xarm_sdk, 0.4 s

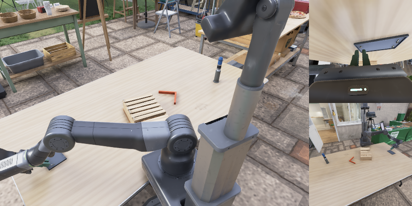R 388 538 798, 11 -70 -70, 99 17 -1, 10. Base. Camera -409 348 1645, 71 -36 -61, -45 -89 0
arm.set_servo_cartesian([387.7, 538.3, 797.6, -179.4, 45.2, 100.1])
arm.set_gripper_position(77)
base.move(0.0, 0.0, 0.0)

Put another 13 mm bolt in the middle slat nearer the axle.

arm.set_servo_cartesian([390.1, 524.4, 784.6, -179.4, 45.2, 100.0])
base.move(0.0, 0.1, 0.0)
